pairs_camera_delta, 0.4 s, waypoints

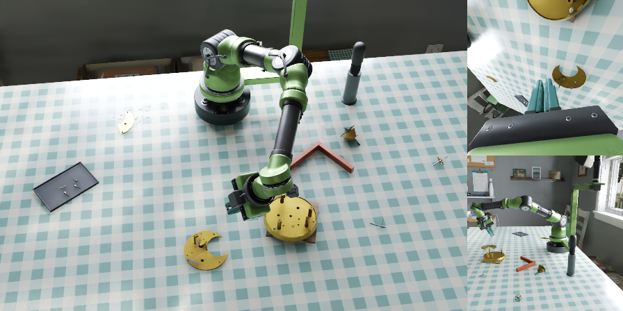R 0 122 1327, -40 34 85, 29 93 -23, 6. Camera 1974, 0 -65 -76

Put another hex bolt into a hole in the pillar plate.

position x=+157 y=+9 z=+24 rotation rx=-17.9 ry=-0.6 rz=+20.2 grip=-6
